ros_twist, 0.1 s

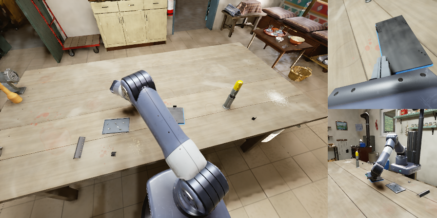R 571 68 35, -22 -76 -62, -97 26 2, 1. Base. Camera 15 135 689, 60 -16 -78, -25 -97 0

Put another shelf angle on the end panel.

twist: {linear: {x: 0.000, y: 0.000, z: 0.000}, angular: {x: 0.00, y: 0.00, z: 0.00}}
gripper: {position: 0.000}
cmd_vel: {linear: {x: 0.000, y: 0.000}, angular: {z: 0.00}}
